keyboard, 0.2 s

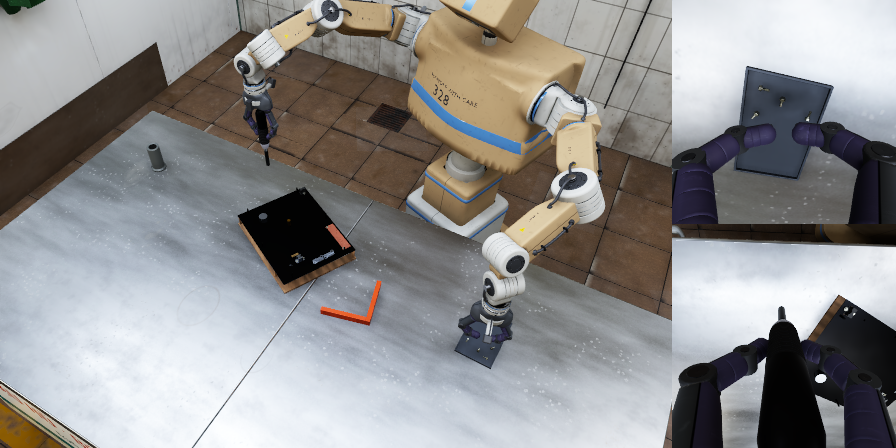R -214 1060 1286, 4 100 -3, 86 -5 -51, 22, tips 0 -19 145, 0 20 146. L 349 1213 698, 0 100 1, -96 -1 28, 12, tips 0 14 130, 0 -14 131. Base. Camera 1270, 0 75 66, 100 0 0

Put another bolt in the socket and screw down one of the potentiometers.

R> x15 L> d1 f15
